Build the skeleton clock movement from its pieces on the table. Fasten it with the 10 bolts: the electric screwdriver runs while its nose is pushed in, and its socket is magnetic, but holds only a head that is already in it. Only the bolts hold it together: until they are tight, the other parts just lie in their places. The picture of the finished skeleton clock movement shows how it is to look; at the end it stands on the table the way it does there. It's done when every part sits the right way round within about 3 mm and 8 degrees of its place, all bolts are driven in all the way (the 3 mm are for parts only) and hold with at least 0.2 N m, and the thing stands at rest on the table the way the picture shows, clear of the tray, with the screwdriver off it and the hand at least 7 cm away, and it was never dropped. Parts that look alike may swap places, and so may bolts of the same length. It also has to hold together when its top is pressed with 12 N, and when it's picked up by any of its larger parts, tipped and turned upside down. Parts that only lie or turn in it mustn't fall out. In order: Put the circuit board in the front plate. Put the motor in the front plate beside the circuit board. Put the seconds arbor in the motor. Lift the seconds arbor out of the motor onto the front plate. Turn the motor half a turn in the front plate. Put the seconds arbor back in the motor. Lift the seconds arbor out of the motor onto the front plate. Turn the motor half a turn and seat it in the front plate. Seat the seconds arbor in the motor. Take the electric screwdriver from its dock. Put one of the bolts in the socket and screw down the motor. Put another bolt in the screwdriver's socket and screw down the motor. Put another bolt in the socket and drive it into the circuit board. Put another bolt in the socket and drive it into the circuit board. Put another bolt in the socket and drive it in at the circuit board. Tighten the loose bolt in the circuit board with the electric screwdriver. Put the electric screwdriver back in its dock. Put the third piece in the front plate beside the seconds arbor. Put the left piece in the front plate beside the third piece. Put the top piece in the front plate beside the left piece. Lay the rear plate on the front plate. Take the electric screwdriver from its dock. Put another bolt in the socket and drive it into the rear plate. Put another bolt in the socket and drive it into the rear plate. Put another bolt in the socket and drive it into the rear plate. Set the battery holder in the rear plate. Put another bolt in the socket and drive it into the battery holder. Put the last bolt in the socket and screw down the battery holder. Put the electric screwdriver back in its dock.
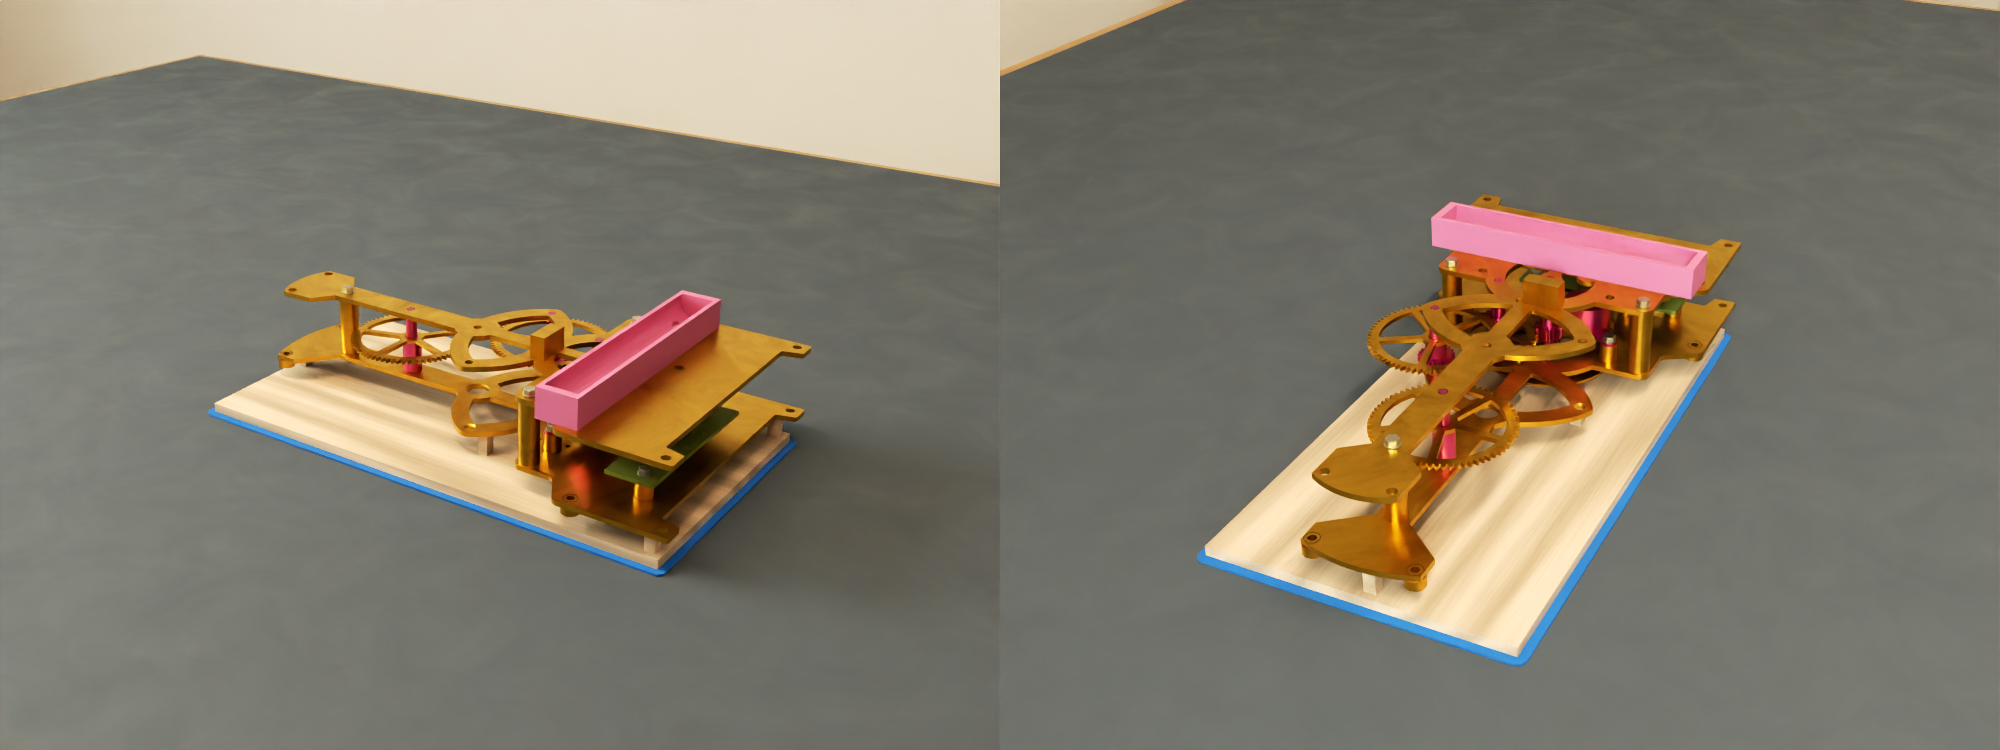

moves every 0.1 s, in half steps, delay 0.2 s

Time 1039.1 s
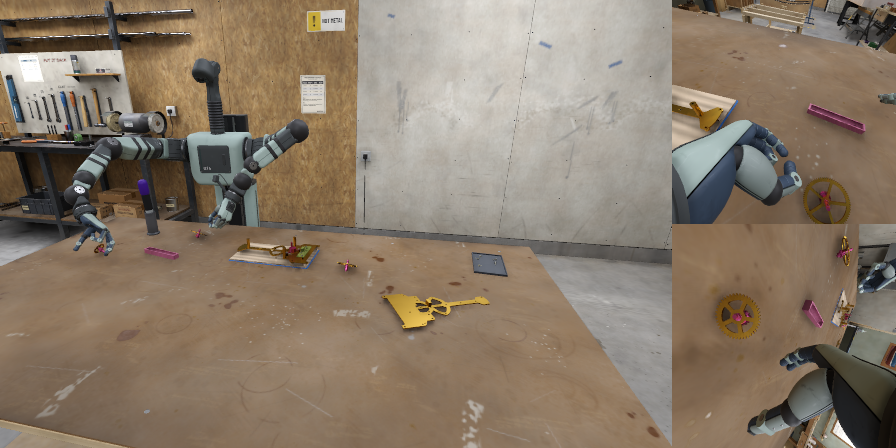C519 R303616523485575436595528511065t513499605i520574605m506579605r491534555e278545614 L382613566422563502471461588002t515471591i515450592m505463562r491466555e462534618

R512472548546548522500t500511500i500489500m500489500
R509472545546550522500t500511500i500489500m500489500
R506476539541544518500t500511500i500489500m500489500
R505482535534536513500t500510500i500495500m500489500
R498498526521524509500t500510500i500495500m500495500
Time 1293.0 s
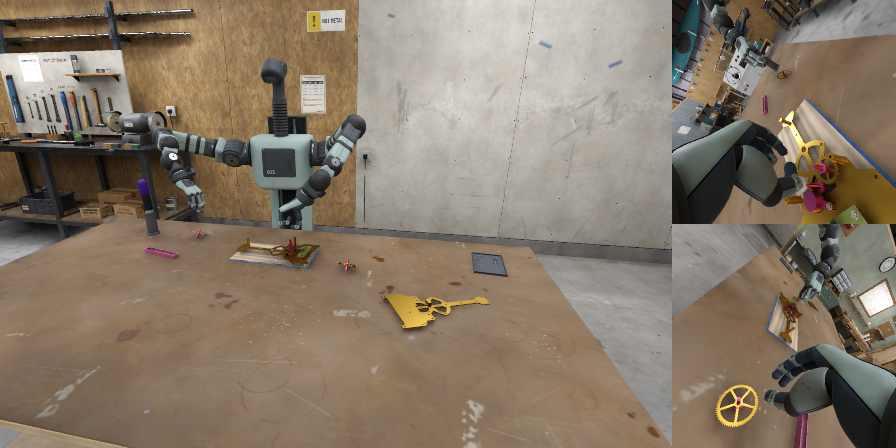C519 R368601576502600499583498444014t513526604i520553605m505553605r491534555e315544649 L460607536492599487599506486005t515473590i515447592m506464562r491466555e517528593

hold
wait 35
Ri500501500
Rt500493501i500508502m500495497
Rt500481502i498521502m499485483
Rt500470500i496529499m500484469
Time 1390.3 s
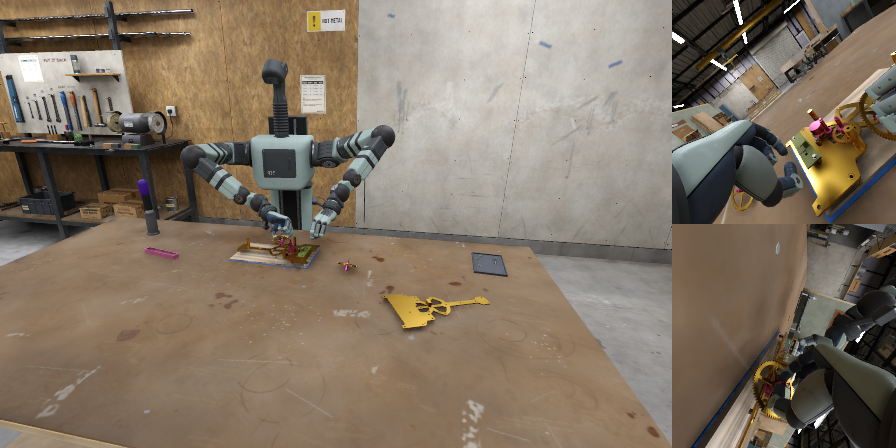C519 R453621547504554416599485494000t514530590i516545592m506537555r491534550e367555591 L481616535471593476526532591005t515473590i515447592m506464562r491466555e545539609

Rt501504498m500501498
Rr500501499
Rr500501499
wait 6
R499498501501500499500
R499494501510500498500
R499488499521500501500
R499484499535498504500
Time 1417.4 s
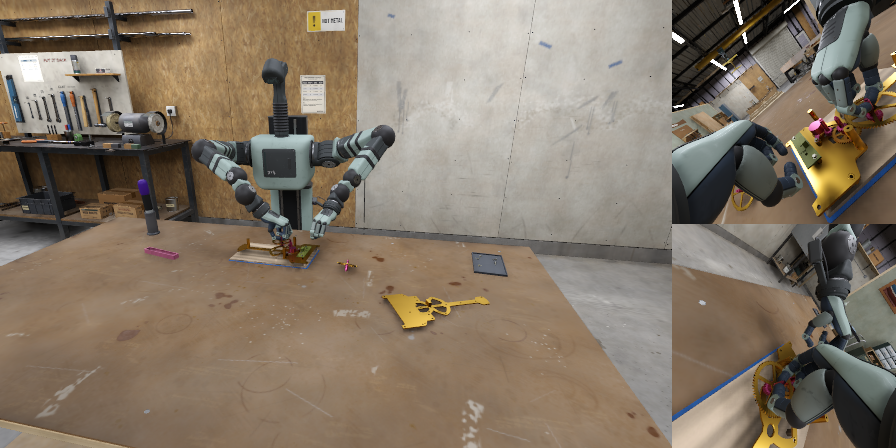C519 R453620543508600497600492500000t515531590i516545592m506538554r491535549e378549589 L481616535471593476526532591005t515473590i515447592m506464562r491466555e545539609

hold
hold
hold
hold
Rt501504498
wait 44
R499500501
hold
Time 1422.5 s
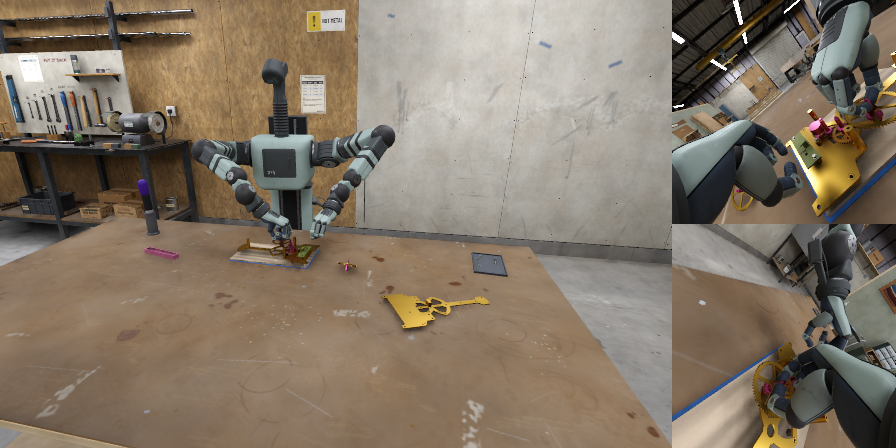C519 R453620543508600497600492500000t515531590i516545592m506538554r491535549e378549589 L481616535471593476526532591005t515473590i515447592m506464562r491466555e545539609

R497502503t501504498
hold
hold
hold
hold
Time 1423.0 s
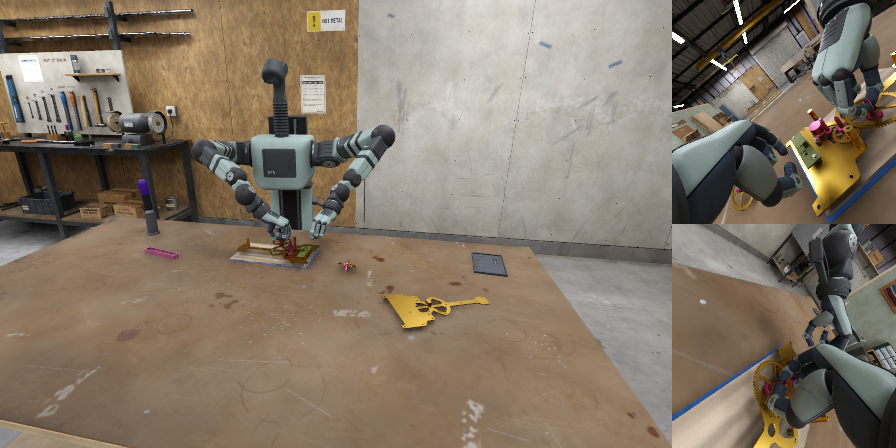C519 R453620543508600497600492500000t515531590i516545592m506538554r491535549e378550589 L481616535471593476526532591005t515473590i515447592m506464562r491466555e545539609

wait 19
Rt502504498
hold
hold
Rt501504498
hold
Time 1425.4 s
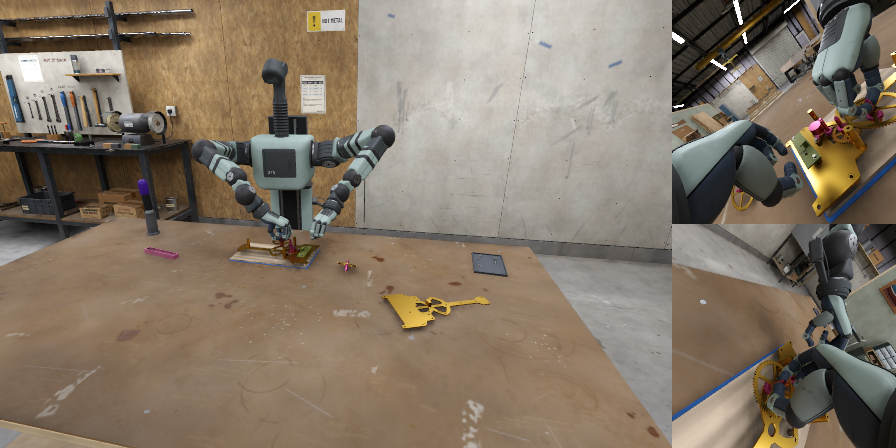C519 R453620543508600497600492500000t516531590i516545592m506538554r491535549e378550589 L481616535471593476526532591005t515473590i515447592m506464562r491466555e545539609

hold
Rt500502499i500498499
Rt500501500i500499500
Rt500499500i500501500
hold
Rt500499500i500501500
Rt500498500i500501500
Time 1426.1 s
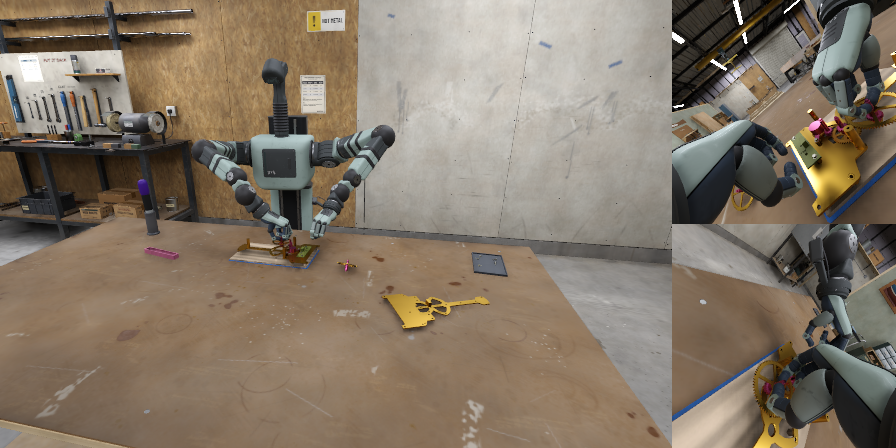C519 R453620543508600497600492500000t515530590i516546592m506538554r491535549e378550589 L481616535471593476526532591005t515473590i515447592m506464562r491466555e545539609

R499498501t501495500i500505500
Ri500504500
Rt500498500i500504500m500499503r500499502
Rt499501500i499502499m500500505r500499504
Rm500499506r500499505
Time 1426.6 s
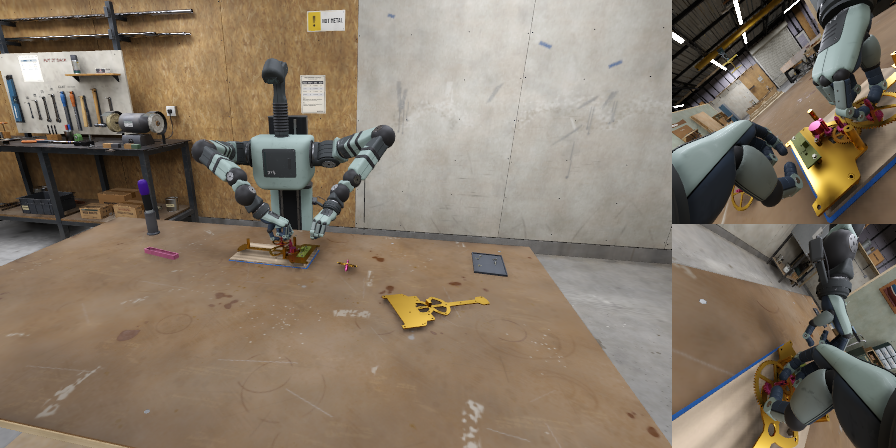C519 R453620542508600497600492500006t516525590i516551592m506537555r491535549e378550589 L481616535471593476526532591005t515473590i515447592m506464562r491466555e545539609

Ri499501500m500500505r500499504
Rr500500503
Rr500500502
Rm500500501
hold
R497486503
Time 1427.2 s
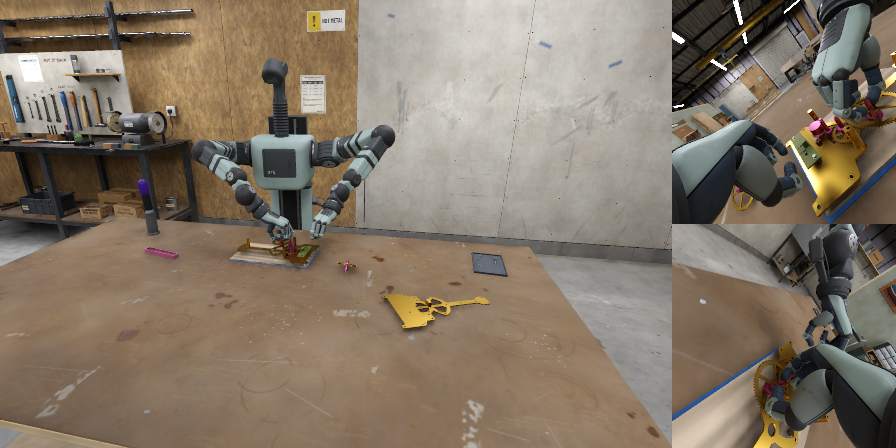C519 R453620542508600497600492500006t515527590i515553592m506537562r491534555e378550589 L481616535471593476526532591005t515473590i515447592m506464562r491466555e545539609

R499472504
R500458503
R499448501
R497450503
R497462503499500499500
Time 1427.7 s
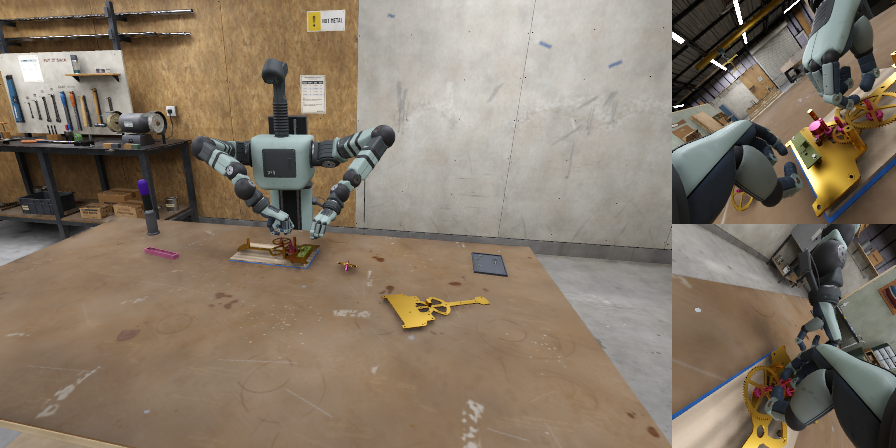C519 R453611542508600497600492500005t515527590i515553592m506537562r491534555e378545590 L481616535471593476526532591005t515473590i515447592m506464562r491466555e545539609

R496478501
hold
R499498501
hold
hold
hold
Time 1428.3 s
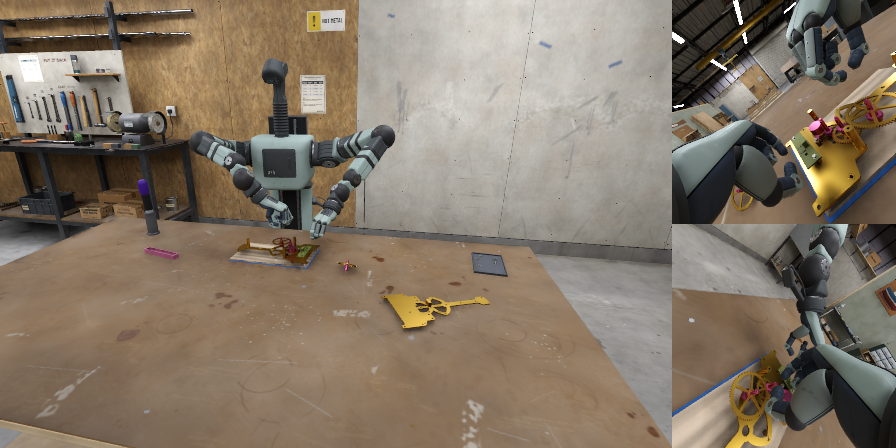C519 R453607542508600496600492500005t515527590i515553592m506537562r491534555e377542591 L481616535471593476526532591005t515473590i515447592m506464562r491466555e545539609

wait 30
L504494496501498499500
L517488486504496496500
L528480471508494491500
L542474457512490487500
L550468445517488486500
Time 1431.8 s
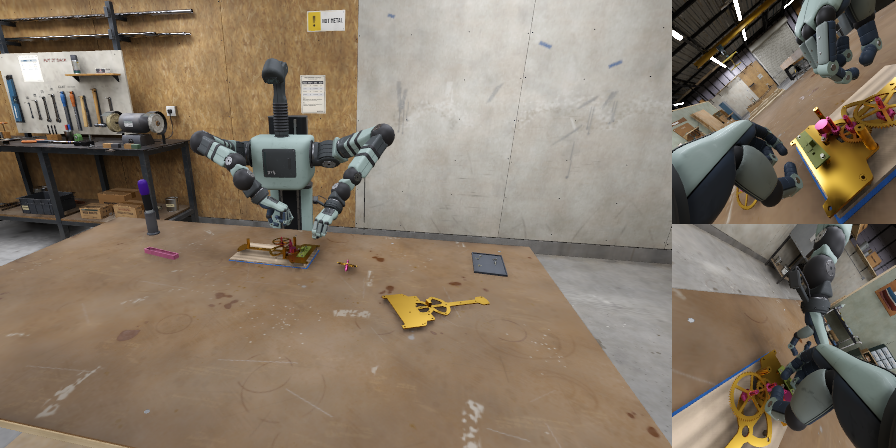C519 R453607542508600496600492500005t515527590i515553592m506537562r491534555e377542591 L485614531475594478525528593005t515473590i515447592m506464562r491466555e544536608

L557466444518486484500
L557464444517484483500
L555464439518484481500
L548466444518486484500
L540474455515488487500
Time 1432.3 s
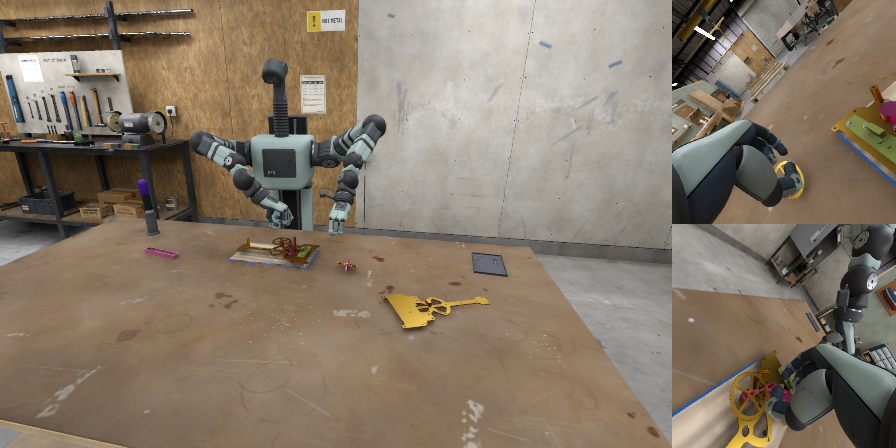C519 R453607542508600496600492500005t515527590i515553592m506537562r491534555e377542591 L500606515491599491515510598005t515473590i515447592m506464562r491466555e533528603

L533480468510492490500
L525484477505494491500
L514490486503496494500
hold
L499498501501500499500
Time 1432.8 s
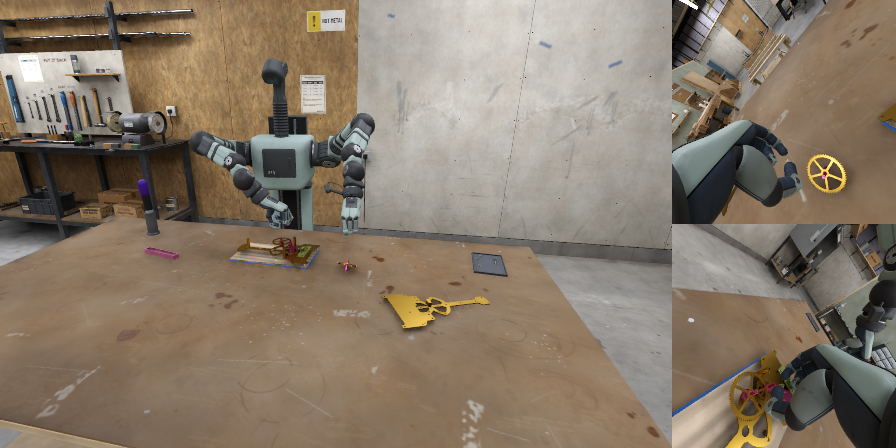C519 R453607542508600496600492500005t515527590i515553592m506537562r491534555e377542591 L509601507500600500508500600005t515473590i515447592m506464562r491466555e523527597

hold
hold
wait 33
L500498503499498501500t500502500i500499499
L501500504496490504500
L503504508495480509500
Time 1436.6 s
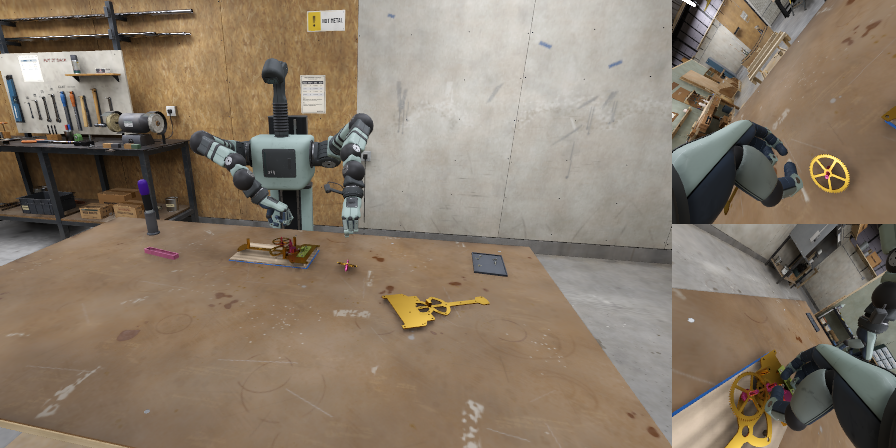C519 R453607542508600496600492500005t515527590i515553592m506537562r491534555e377542591 L509601506500600501508499600006t515473590i515447592m506464562r491466555e523527597

L504510513492468514500
L506514517486456520500
L507516518483448523500
L507516518485446524500
L507516518485446524500e518520501
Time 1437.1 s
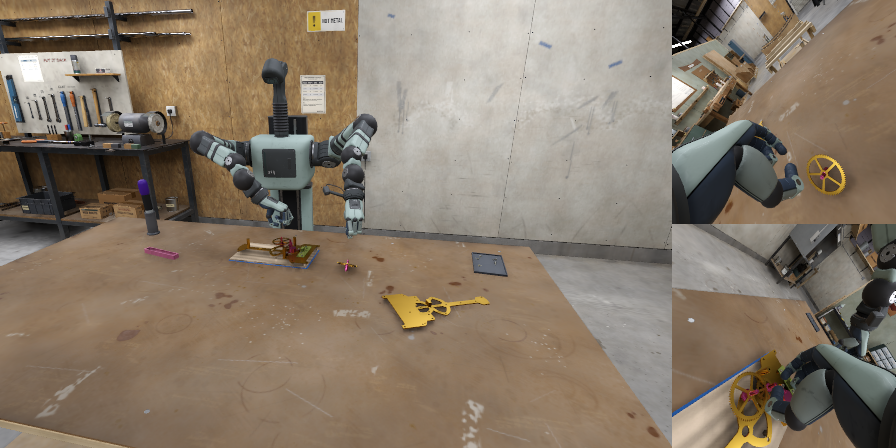C519 R453607542508600496600492500005t515527590i515553592m506537562r491534555e377542591 L510604509487598489474507596008t515475590i515446591m506463562r491466555e529528600

L505518518485446524500
L505518518485446524500
L503518517485444524500
L502518518484444526500
L502518518485446524500
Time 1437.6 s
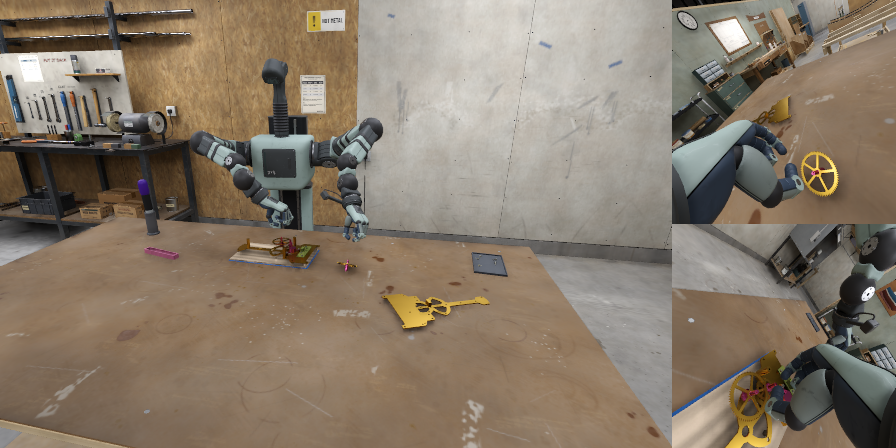C519 R453607542508600496600492500005t515527590i515553592m506537562r491534555e377542591 L512609512476592468433508574008t515475590i515446591m506463562r491466555e532533600

L502516516488454521500
L500516511490464516500
L496518501493478510500
L494518492
L496510493
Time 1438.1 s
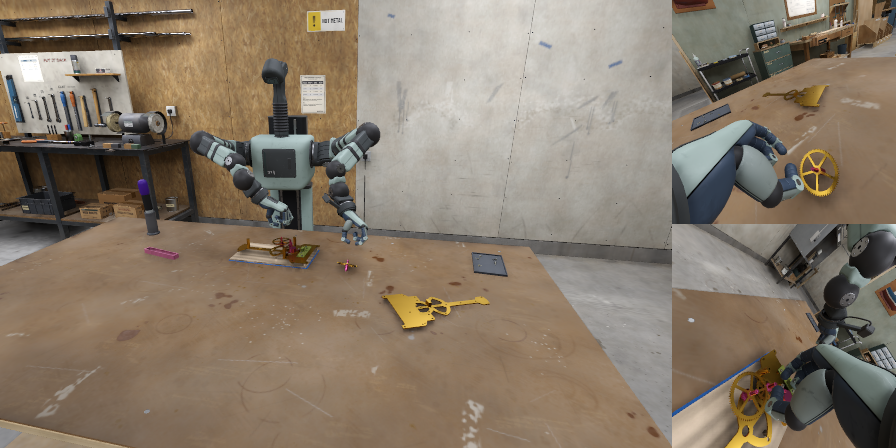C519 R453607542508600496600492500005t515527590i515553592m506537562r491534555e377542591 L513614514477582447408498539008t515475590i515446591m506463562r491466555e528537595

hold
L499498501
hold
hold
hold
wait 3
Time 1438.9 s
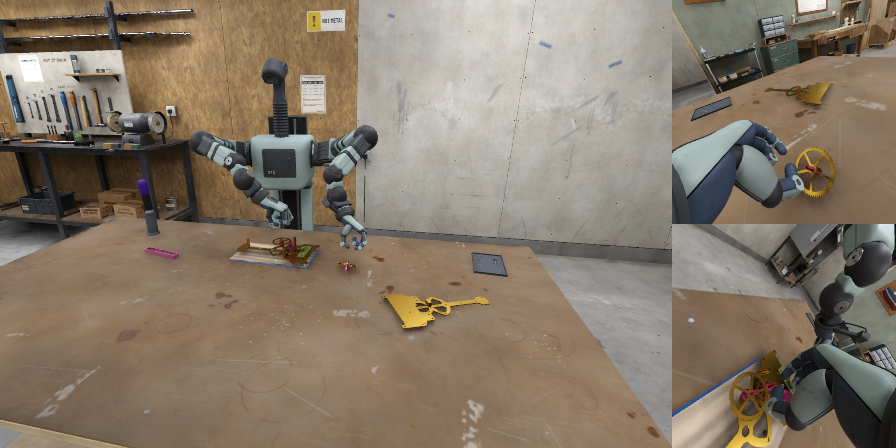C519 R453607542508600496600492500005t515527590i515553592m506537562r491534555e377542591 L512616513477582447408498538008t515475590i515446591m506463562r491466555e527538594

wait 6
L497502500
L493514493503498500500
L488526486504498499500
L488530483
L493524487501500499500
L497512494
hold
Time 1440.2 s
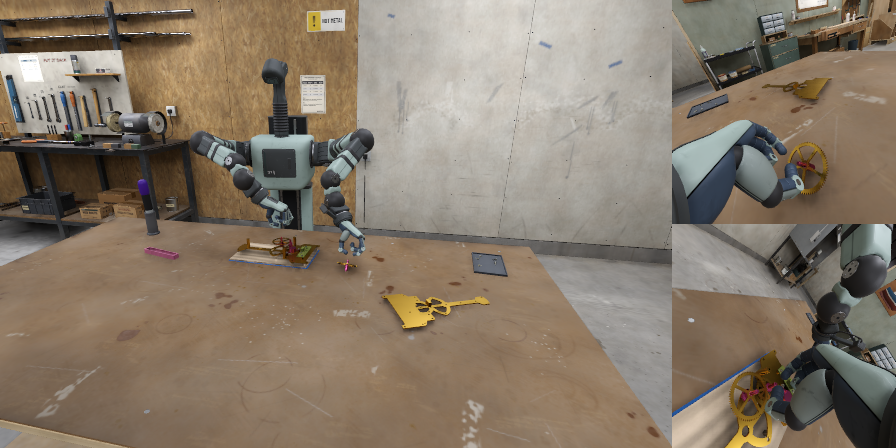C519 R453607542508600496600492500005t515527590i515553592m506537562r491534555e377542591 L510622510478583449407498537008t515475590i515446591m506463562r491466555e522542590

hold
hold
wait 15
L497500500
L494510492
L493516487500498497500
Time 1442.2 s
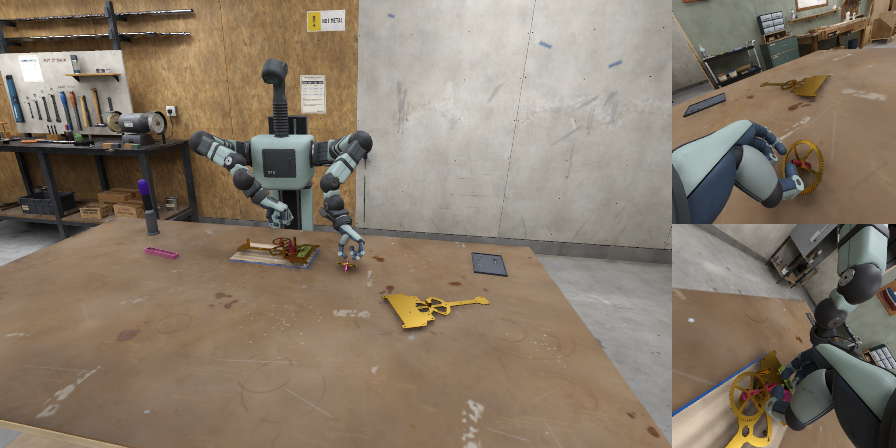C519 R453607542508600496600492500005t515527590i515553592m506537562r491534555e377542591 L510623509478583449407498537008t515475590i515446591m506463562r491466555e522542590

L493512493
hold
hold
hold
hold
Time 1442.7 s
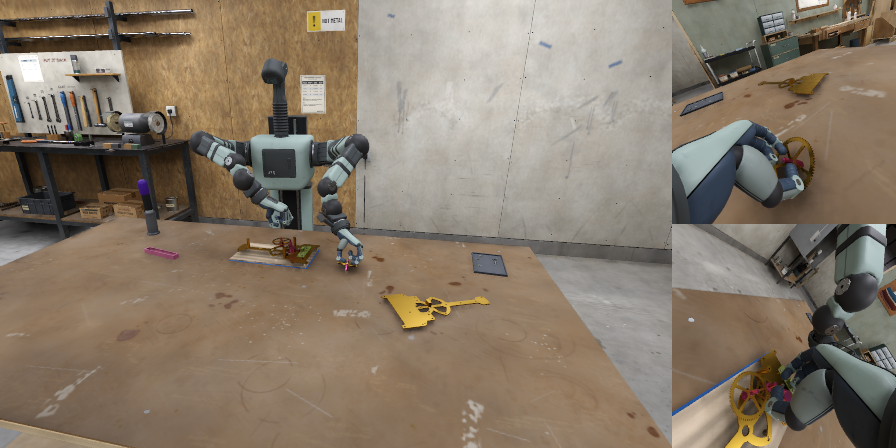C519 R453607542508600496600492500005t515527590i515553592m506537562r491534555e377542591 L509626507479583449407499536008t515475590i515446591m506463562r491466555e519545588

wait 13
Lt500499500i500501500
Lt500496500i500504500
Li500504500
Li500505500
Lt500498500i501505500
Lt500498500i501505500
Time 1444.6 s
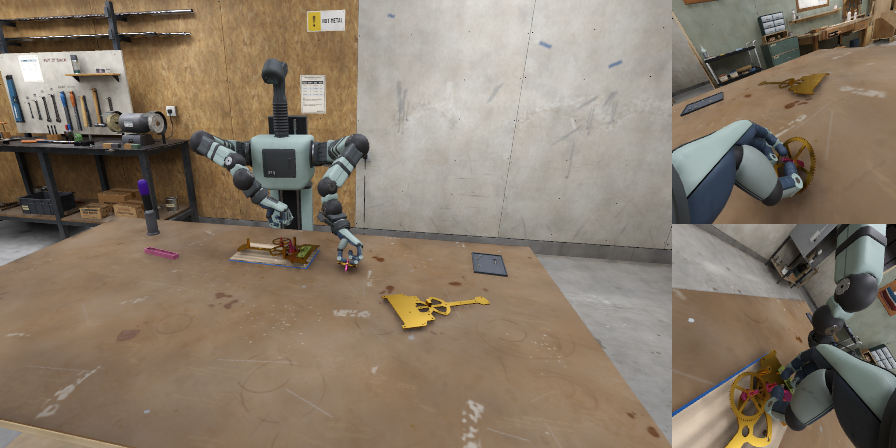C519 R453607542508600496600492500005t515527590i515553592m506537562r491534555e377542591 L509625507479583449407499536003t515472590i515450591m506463562r491466555e519545588

Lt500498500i501505500
Lt500497500i500504500
Lt500499499i500501499
Lt500497498i500502498m500500498r500500498
Lm500500497
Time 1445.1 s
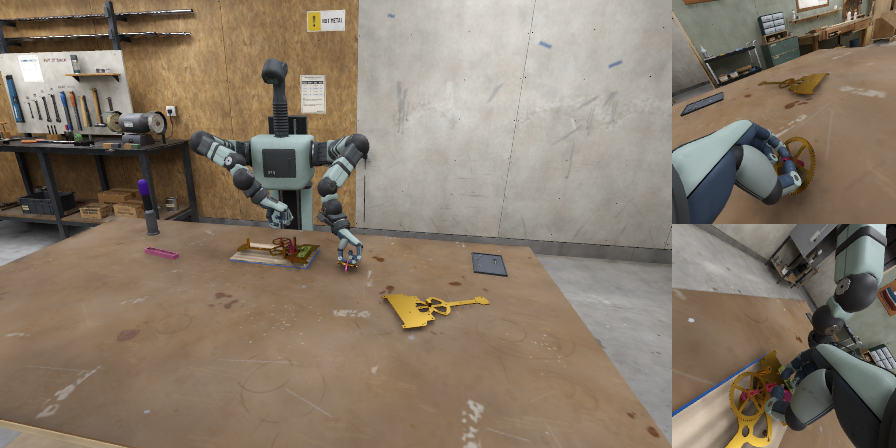C519 R453607542508600496600492500005t515527590i515553592m506537562r491534555e377542591 L509625507479583449407499536000t515470591i516455592m506463562r491466555e519545588

Lt501496498i501504498r500500498
Lm500500497r500500498
Lr500500498
Lm500500497r500500498
Lt500496499r500500498
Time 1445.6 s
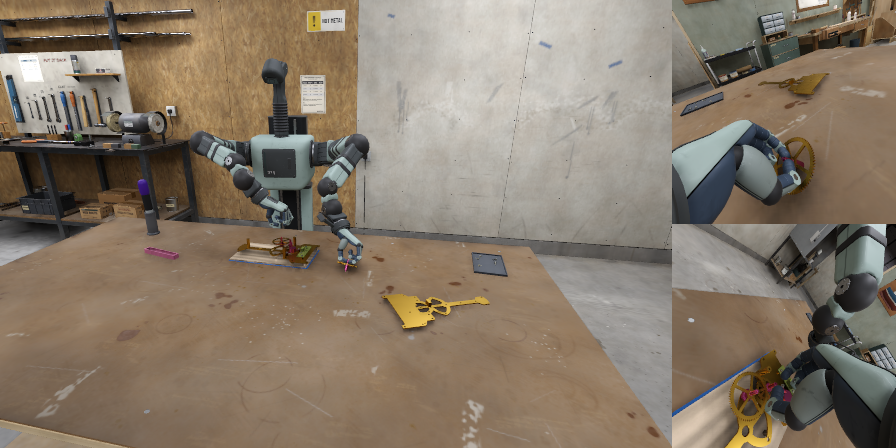C519 R453607542508600496600492500005t515527590i515553592m506537562r491534555e377542591 L509626507479583449407499536000t515470590i516455591m506463558r491466552e519545588

Lm500500498r500500498
Lm500499498r500499498
hold
Lr500499499
hold
hold
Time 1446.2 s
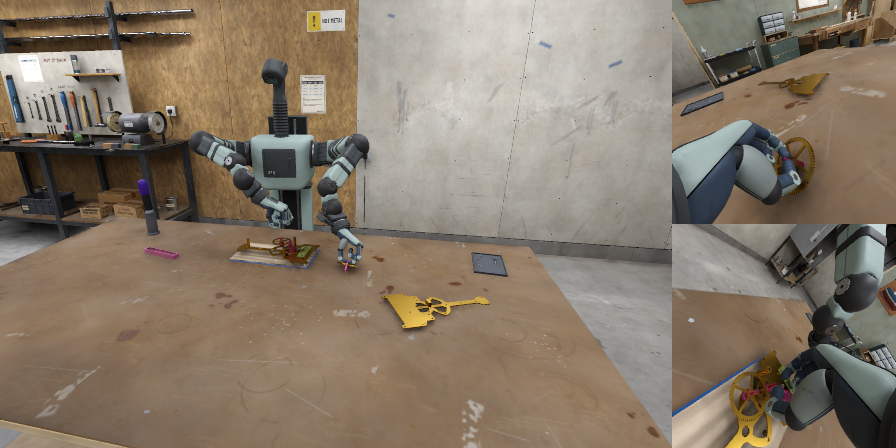C519 R453607542508600496600492500005t515527590i515553592m506537562r491534555e377542591 L509625507479583449407499536000t514469590i516455592m506462554r491465548e519545588

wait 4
L500494503
L500488503
L499478501t501496498
L497470503
L497466503
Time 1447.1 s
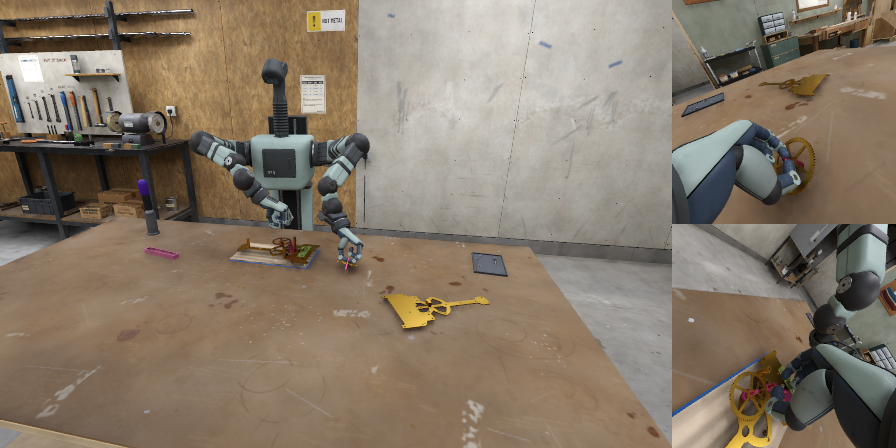C519 R453607542508600496600492500005t515527590i515553592m506537562r491534555e377542591 L510623507479583449407499536000t514469590i516455592m506462554r491465548e519543588

L497464503
L499464501
L499468501
L499476501
hold
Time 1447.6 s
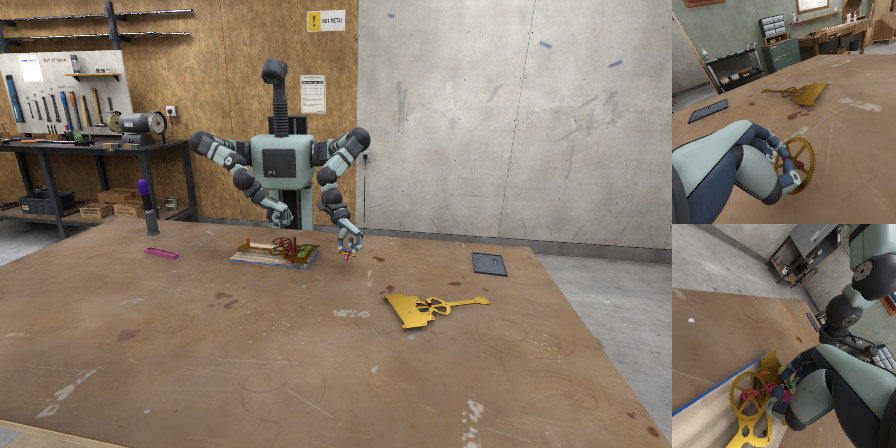C519 R453607542508600496600492500005t515527590i515553592m506537562r491534555e377542591 L509615507479583449407499536000t515469590i516455592m506462554r491465548e520538590

hold
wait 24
Lt501496498
hold
hold
hold
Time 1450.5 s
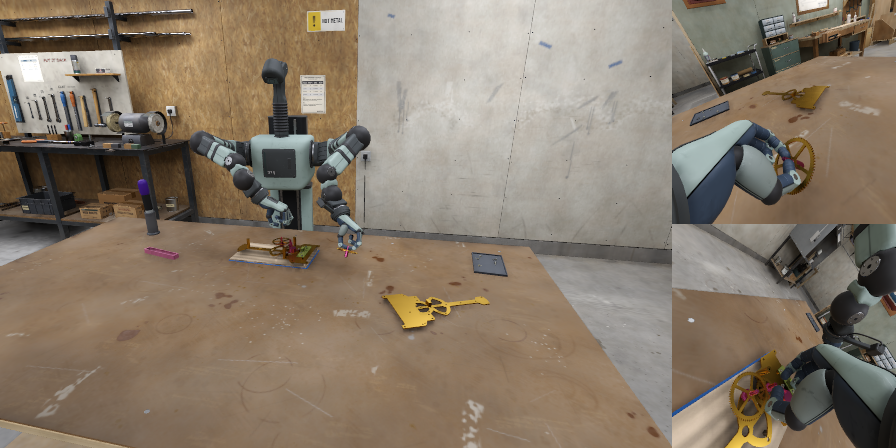C519 R453607542508600496600492500005t515527590i515553592m506537562r491534555e377542591 L509614507479583449407499536000t515469590i516455592m506462554r491465548e520538591

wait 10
L497496503
R496496501501502499500 L493496504500506500500
R494494500500506497500 L487496507500510497500t501496499
R490492499500508494500 L483496509500516494500
R487490496501510493500e479514499 L476494510498522493500
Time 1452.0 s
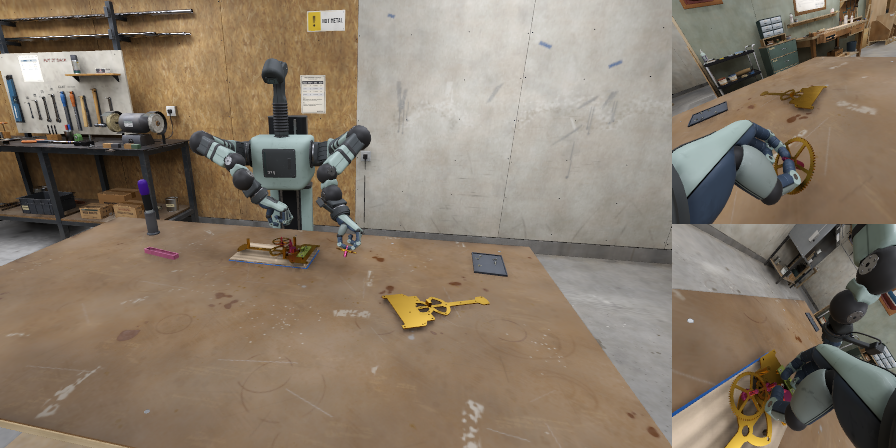C519 R452607542509599496600491497005t515527590i515553592m506537562r491534555e376542591 L508614508478584450409500541000t515469590i516455592m506462554r491465548e521537591

R484488493500512492500 L471494513497526492500e517498508
R484486493500514492500 L465492513497532492500
R480484492500516489500 L462492516498536490500
R477484492501518487500 L459490519497540489500
R476486491501518487500 L457490519496542487500
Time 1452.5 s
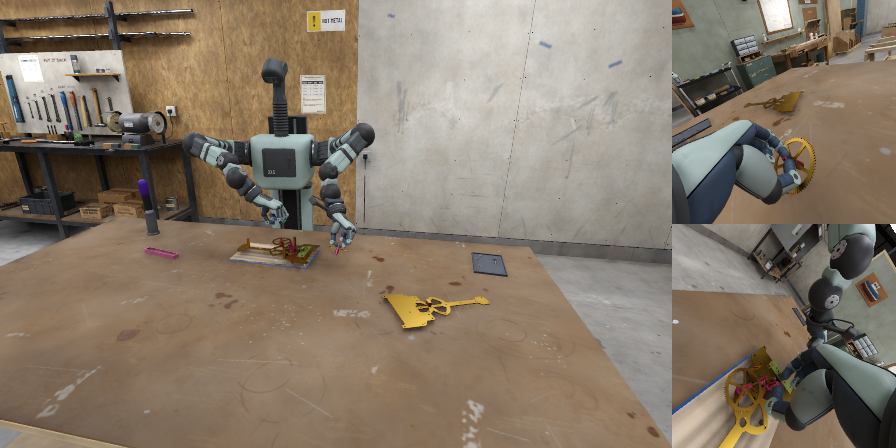C519 R448603540518598495597482484005t515527590i515553592m506537562r491534555e368544592 L499612511471585456425508565000t515469590i516455592m506462554r491465548e525535594

R477488492500518489500 L457490519497540489500
R479492493500518489500 L458492518497540489500
R480494492501518487500 L456492516498542487500
R480496492501518487500 L455492515498542487500
R479498491500518486500 L455492515497540489500
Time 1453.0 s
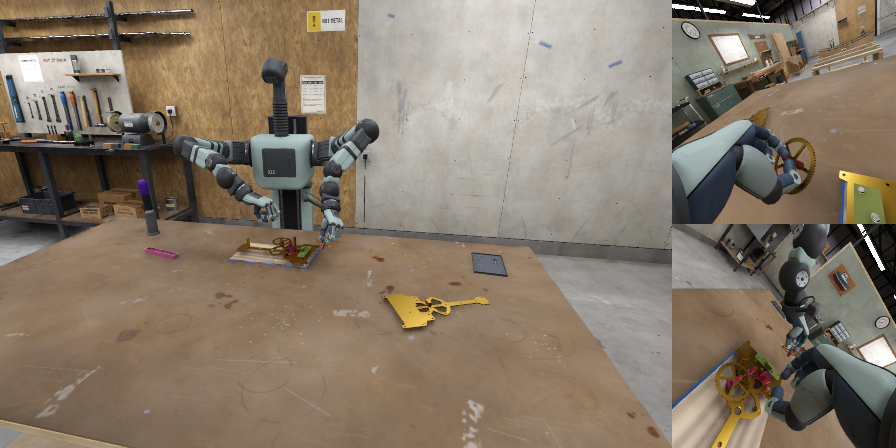C519 R443601537527596492590471468005t515527590i515553592m506537562r491534555e358547595 L487610516466588466456518588000t515469591i516455592m506462554r491465548e529532598

R477498492498518487500 L455490515497540489500
R479500493500518489500 L455488518497542489500
R479500493501518487500 L458490518497542489500
R479500491501518487500 L459492516497540489500
R479504491500520489500 L456492516498540487500
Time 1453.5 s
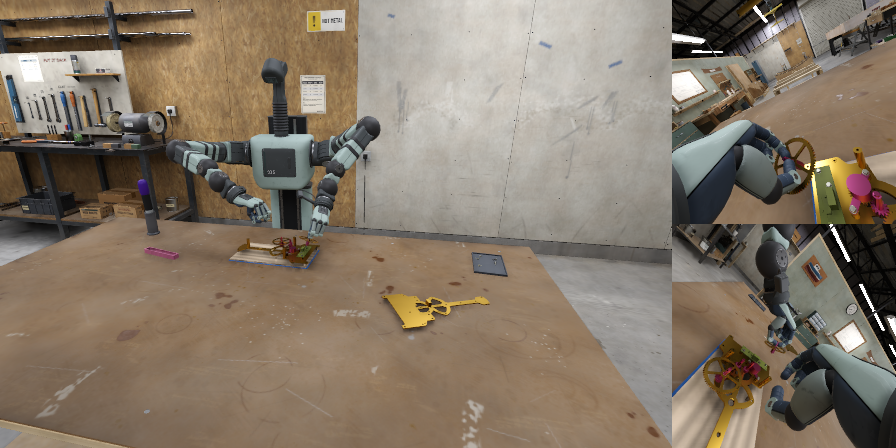C519 R438601534536593487581462455005t515527590i515553592m506537562r491534555e350552598 L477609520465590475491523597000t515469591i516455592m506462554r491465548e530530600

R479506491500518489500e478530509 L452490518498540487500e490500496
R480506492501518487500 L455490518497540489500
R480506492501518487500 L456492516497540489500t501496498
R481506490498518487500 L456490516497542489500
R481508490498518487500 L454490516498542487500
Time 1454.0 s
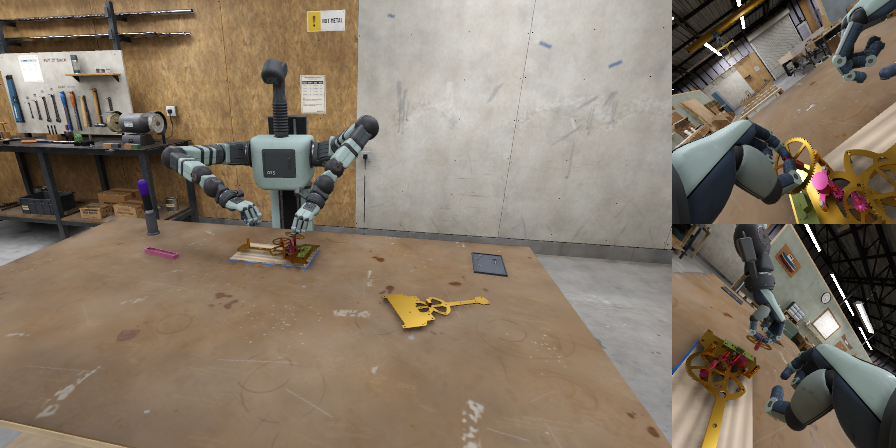C519 R433602531543588481567455441005t515527590i515553592m506537562r491534555e344558601 L465607525468594486529524593000t515469590i516455592m506462554r491465548e528529599

R480510492501518487500 L455488518498540487500
R480512492501518487500 L455488521497540489500
R483514492500520489500 L457490519497540489500
R483516492500520489500 L455492518497540489500
R483516492500518489500 L456492516497540489500
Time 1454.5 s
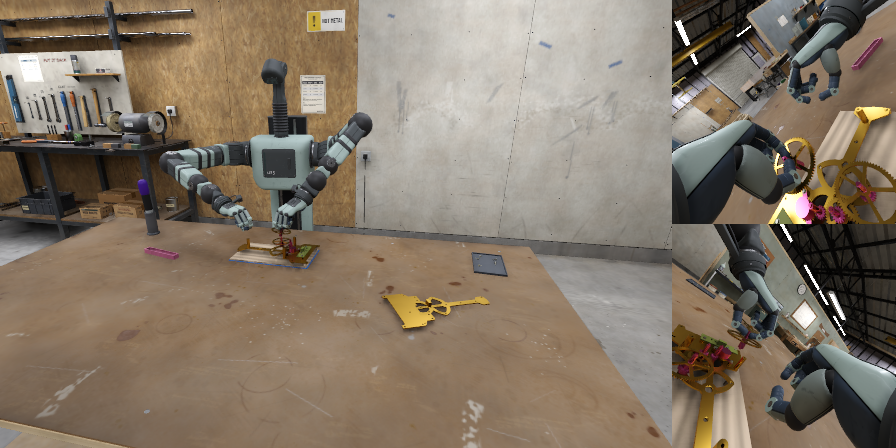C519 R428606527549582472548447430005t515527590i515553592m506537562r491534555e340564604 L452604530477597495567520571000t515469590i516455592m506462554r491465548e521526597

R481518493501518487500 L456492516498540487500
R483520492501518487500 L455490518498540487500
R483522492500518489500 L455490518497540489500
R483522492500516489500 L461490518498538490500
R486522495500514492500 L466492518498532490500
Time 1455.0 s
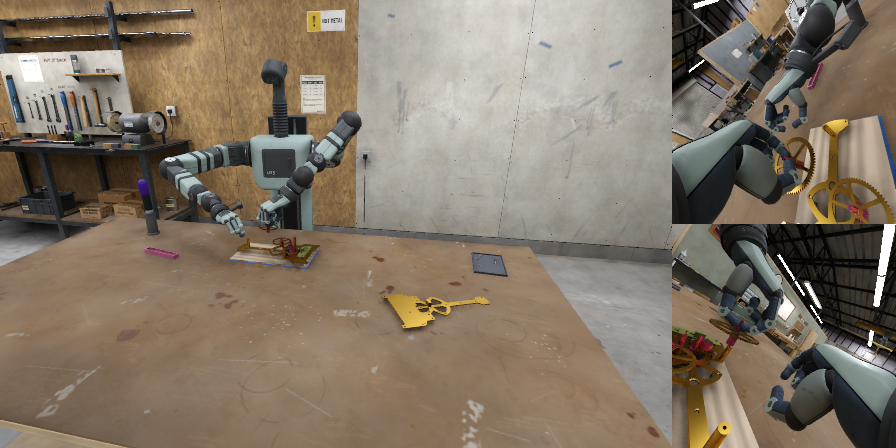C519 R423611525552577464532444424005t515527590i515553592m506537562r491534555e338570606 L441603534486599499589513544000t515469590i516455592m506462554r491465548e510525593

R487518496498512493500 L472496515498526493500
R490514499500508494500 L479500510500520494500
R493510499500506494500 L489512506500512497500
R496504499500506497500 L496522504
R500502500 L500516503
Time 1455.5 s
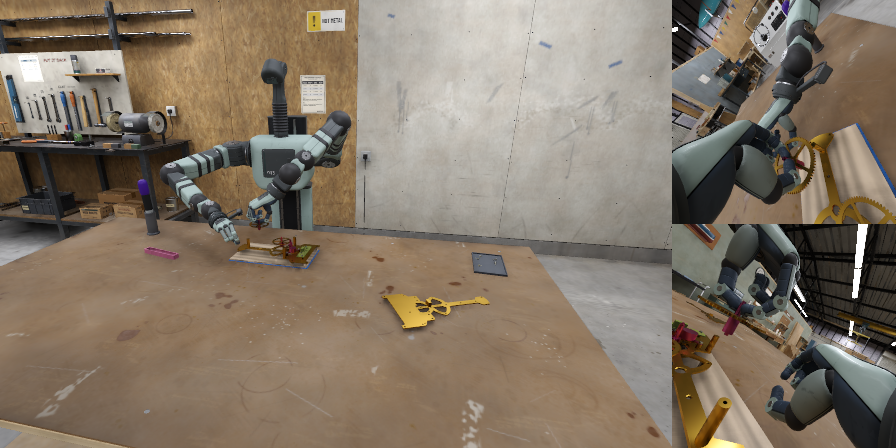C519 R420615523554573459519442421005t515527590i515553592m506537562r491534555e337575607 L434604537492600501597507522000t515469590i516455592m506462554r491465548e502525591

hold
R501498501499500499500
R500498503
hold
hold
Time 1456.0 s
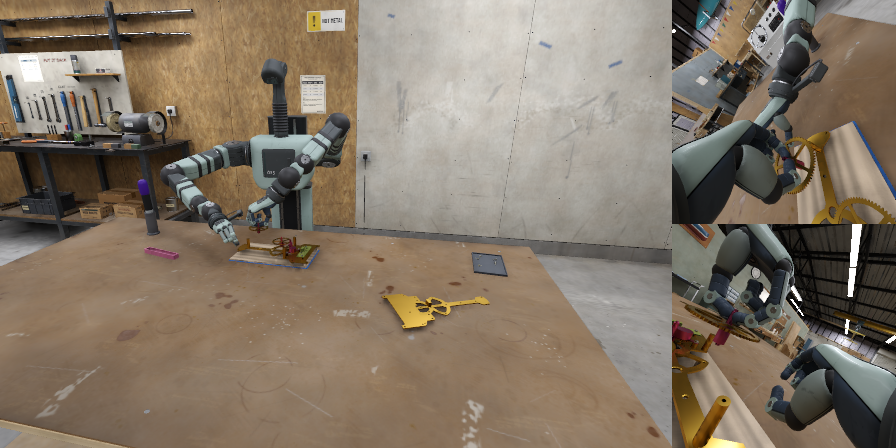C519 R420616523554573458518441421005t515527590i515553592m506537562r491534555e337576607 L434605537492600501597507522000t515469590i516455592m506462554r491465548e502526591

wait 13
L500502503
L500512503
L499524504
L499536501
L499540501497500500500
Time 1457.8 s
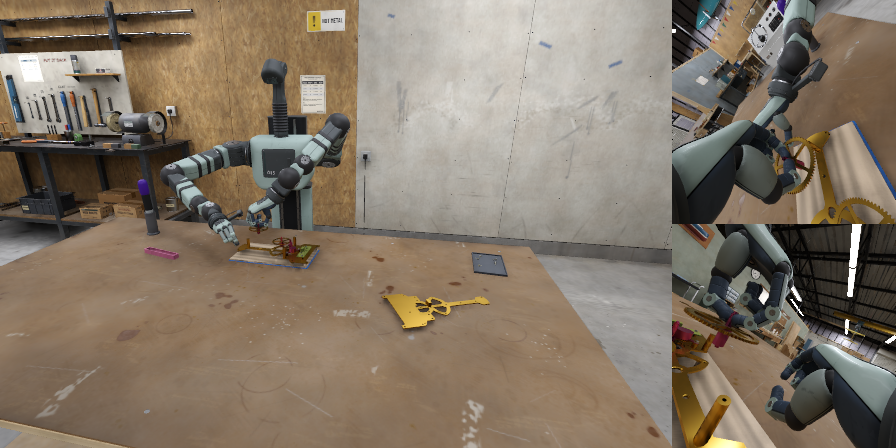C519 R420616523554573458518441421005t515527590i515553592m506537562r491534555e337576607 L434607537492600501597507522000t515469590i516455592m506462554r491465548e501528590

L499538501
L499530501
L500524503
L501514501
L501506501
